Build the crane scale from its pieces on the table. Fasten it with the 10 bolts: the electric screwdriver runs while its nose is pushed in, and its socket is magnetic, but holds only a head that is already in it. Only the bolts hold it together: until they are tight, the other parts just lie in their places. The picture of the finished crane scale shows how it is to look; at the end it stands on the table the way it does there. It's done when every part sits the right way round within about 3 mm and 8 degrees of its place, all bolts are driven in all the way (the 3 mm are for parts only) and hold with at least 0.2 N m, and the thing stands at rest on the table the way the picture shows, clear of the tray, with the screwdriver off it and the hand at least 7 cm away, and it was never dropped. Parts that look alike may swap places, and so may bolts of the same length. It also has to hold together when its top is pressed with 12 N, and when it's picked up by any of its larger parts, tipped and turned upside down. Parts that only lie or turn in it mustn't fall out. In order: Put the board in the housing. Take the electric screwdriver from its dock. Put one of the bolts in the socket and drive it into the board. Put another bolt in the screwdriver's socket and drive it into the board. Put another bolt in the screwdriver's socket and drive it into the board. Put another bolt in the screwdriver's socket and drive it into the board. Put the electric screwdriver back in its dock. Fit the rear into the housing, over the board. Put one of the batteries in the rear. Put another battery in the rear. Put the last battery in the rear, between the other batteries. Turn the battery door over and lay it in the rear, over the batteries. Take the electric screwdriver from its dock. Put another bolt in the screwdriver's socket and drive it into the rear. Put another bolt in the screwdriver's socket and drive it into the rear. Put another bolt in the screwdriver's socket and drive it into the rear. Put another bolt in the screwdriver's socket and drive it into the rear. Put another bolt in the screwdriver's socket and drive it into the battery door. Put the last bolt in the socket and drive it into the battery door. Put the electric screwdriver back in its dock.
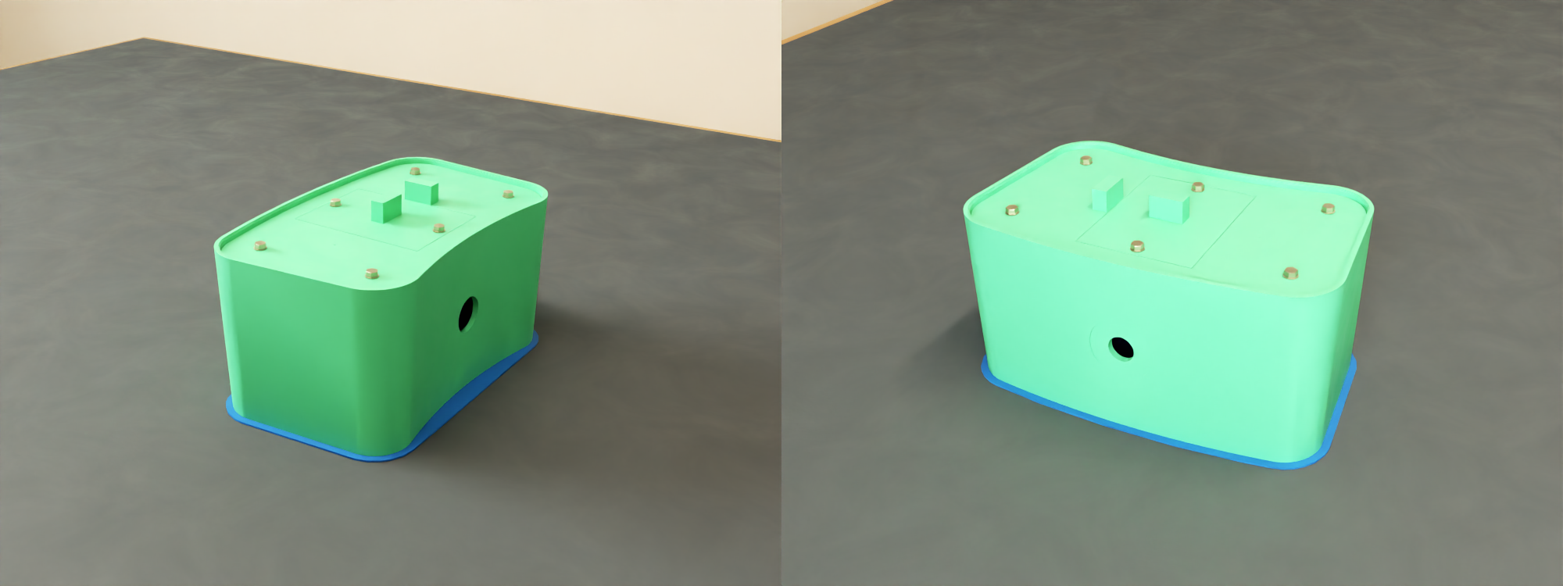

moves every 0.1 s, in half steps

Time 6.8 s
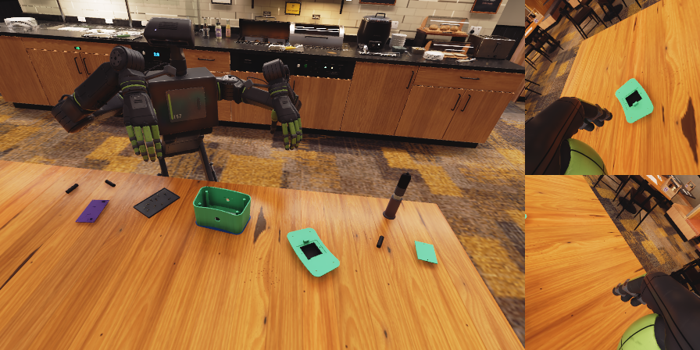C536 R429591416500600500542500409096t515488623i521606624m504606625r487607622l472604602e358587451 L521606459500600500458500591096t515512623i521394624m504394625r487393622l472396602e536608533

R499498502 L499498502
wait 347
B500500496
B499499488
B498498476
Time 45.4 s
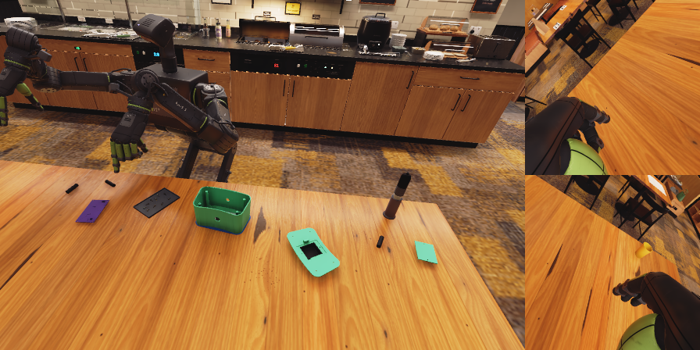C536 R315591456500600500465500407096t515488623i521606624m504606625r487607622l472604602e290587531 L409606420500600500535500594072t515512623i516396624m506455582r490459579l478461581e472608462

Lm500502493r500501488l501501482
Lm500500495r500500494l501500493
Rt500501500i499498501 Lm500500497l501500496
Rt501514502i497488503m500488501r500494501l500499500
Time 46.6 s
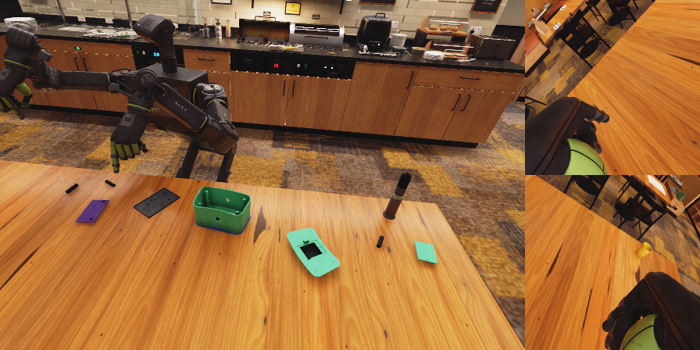C536 R315591456500600500465500407000t521545582i517551625m506544576r490540569l478539562e290587531 L409606420500600500535500594072t515512623i516395624m506456575r490460566l479461560e472608462

Rt500499499
Ri500499500
Ri500498500
Ri500499500
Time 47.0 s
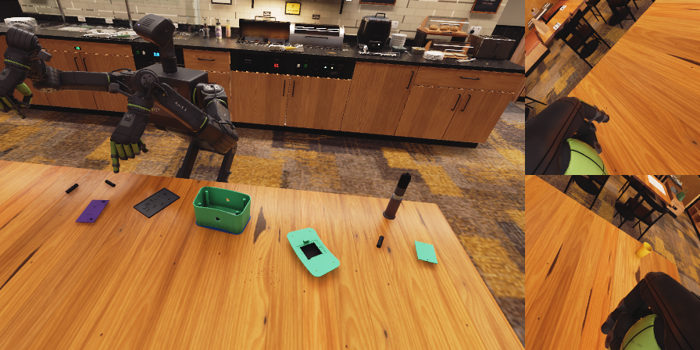C536 R315591456500600500465500407000t521544580i517548624m506544575r490540567l478539560e290587531 L409606420500600500535500594072t515512623i516395624m506456575r490460566l479461560e472608462

Ri500501500
Ri500501500
R504498500498500496500
R509498501496500491500
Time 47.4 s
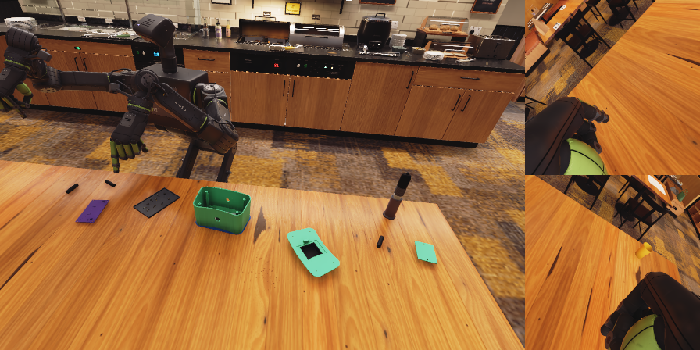C536 R315591456501600500465500406000t521544580i518545624m506544575r490540567l478539560e290588531 L409606420500600500535500594072t515512623i516395624m506456575r490460566l479461560e472608462

R513500498494498487500i500502501e492502509
R515500498492498482500
R520498498491500476500e489502514
R525496496490500471500e487502518
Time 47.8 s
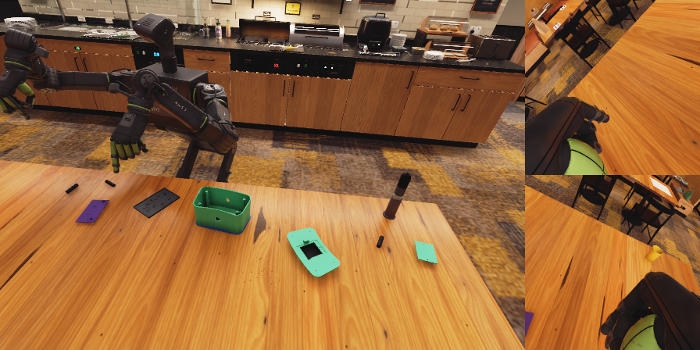C536 R319592455515599494465500406000t521544580i518547624m506544575r490540567l478539560e288588534 L409606420500600500535500594072t515512623i516395624m506456575r490460566l479461560e472608462

R531490499490500466500e485504521
R535490500489500459500e484506523
R536484503488502453500e481508528
R538476506489502447500e482510531
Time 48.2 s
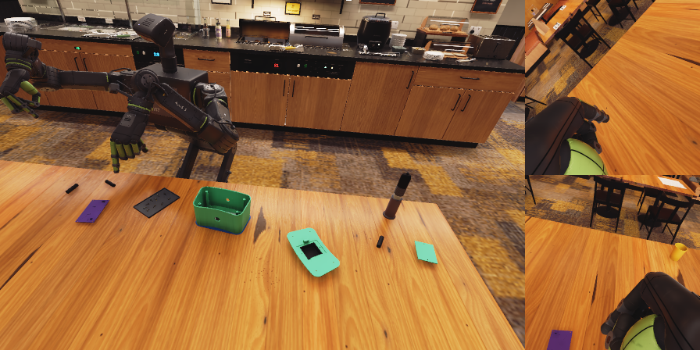C536 R327589454543589486465502406000t521544580i518547624m506544575r490540567l478539560e284589539 L409606420500600500535500594072t515512623i516395624m506456575r490460566l479461560e472608462

R541468510492504439500e481510533
R538460513493506433500e480510537
R543454514497506426500e482512534
R552454510504508419500e487516522
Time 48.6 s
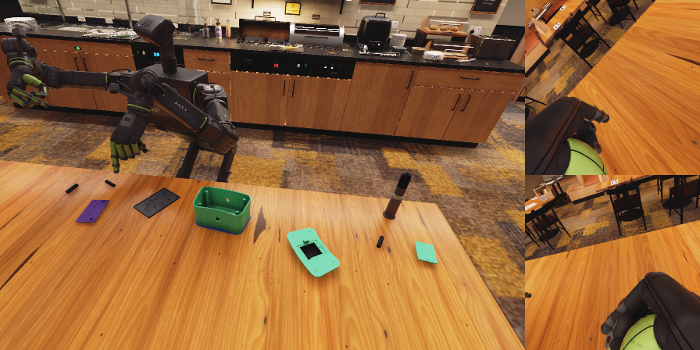C536 R338580456580556480466516407000t521544580i518547624m506544575r490540567l478539560e280591547 L409606420500600500535500594072t515512623i516395624m506456575r490460566l479461560e472608462

R559452507513508412500e491516515
R555450509521508406500e492516514
R541448510529508401500e492518514
R524444510535506398500e492518514
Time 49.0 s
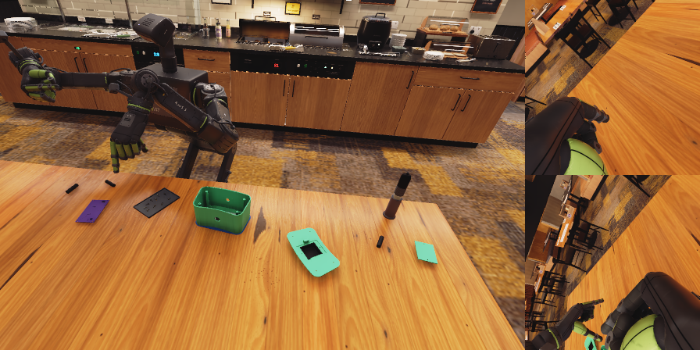C536 R350566457597494477483549414000t521544580i518547624m506544575r490540567l478539560e278594550 L409606420500600500535500594072t515512623i516395624m506456575r490460566l479461560e472608462

R506450506543504393500e494520515
R490456501546502390500
R475466495550502388500
R476474486552500389500
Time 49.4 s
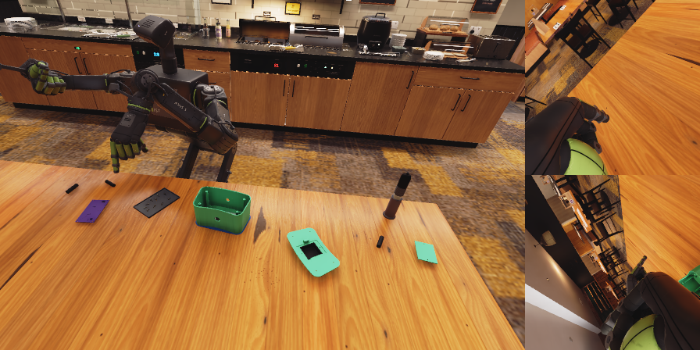C536 R348556457570439464526569433000t521544580i518547624m506544575r490540567l478539560e277599553 L409606420500600500535500594072t515512623i516395624m506456575r490460566l479461560e472608462

R478490478555496391500
R477504472555494391500
R473522470555494391500
R474538469554494393500e504508486
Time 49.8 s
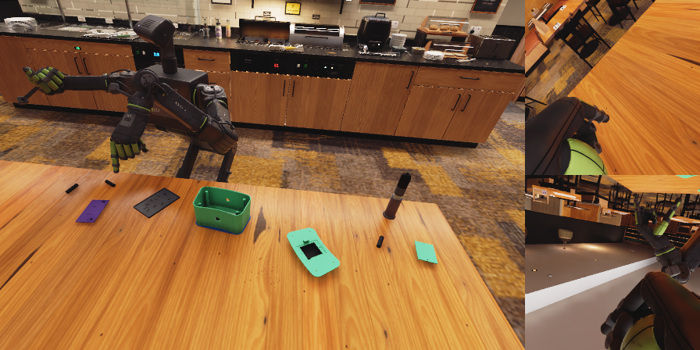C536 R340554450510426434580545461000t521544580i518547624m506544575r490540567l478539560e277599552 L409606420500600500535500594072t515512623i516395624m506456575r490460566l479461560e472608462

R482546468552496396500
R492554470551498398500e510494476
R499568474551500402500e511490474
R501572479546504406500e511490474
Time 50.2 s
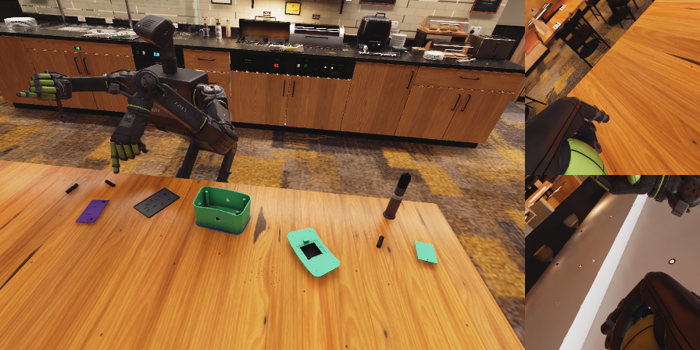C536 R335568442467469411594485470000t521544580i518547624m506544575r490540567l478539560e279598548 L409607420500600500535500594072t515512623i516395624m506456575r490460566l479461560e472608462

R501576487544508410500e513490475
R501586494542514413500e512492477
R503582502538518420500e513490475
R504580509537522426500e513490478
